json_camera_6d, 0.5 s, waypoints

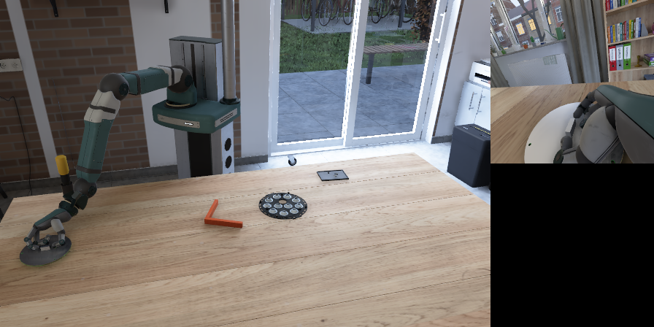R -618 268 1253, 17 88 -45, -98 9 -20, 22, tips 17 21 107, 17 73 108, 7 43 73. Base. Camera 803, -1 -89 -45
{"arm": {"position": [-0.618, 0.268, 1.253], "rotation": [0.135, -0.469, -0.873, -0.976, 0.090, -0.199], "gripper": 0.022, "thumb": [0.017, 0.021, 0.107], "index": [0.017, 0.073, 0.108], "middle": [0.007, 0.043, 0.073]}, "base": [0.000, 0.000, 0.000]}

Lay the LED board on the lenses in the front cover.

{"arm": {"position": [-0.618, 0.267, 1.250], "rotation": [0.168, -0.404, -0.899, -0.969, 0.100, -0.226], "gripper": 0.022, "thumb": [0.016, 0.021, 0.106], "index": [0.016, 0.073, 0.108], "middle": [0.007, 0.043, 0.075]}, "base": [0.000, 0.000, 0.001]}
